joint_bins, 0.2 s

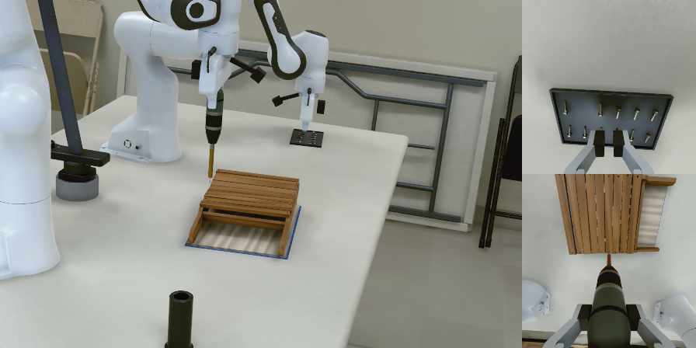R joints 29 -14 24 141 7 52 42, 326 5 278, 0 0 -100, 11 -99 0, 37. L joints -83 30 34 134 -36 27 -10, 410 708 42, -1 -4 -100, -17 98 -4, 9. Camera 830 -1692 751, -21 92 -34, 97 25 8

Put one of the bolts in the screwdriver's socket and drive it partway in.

128 128 128 128 128 128 128 4 131 128 123 127 121 124 128 30
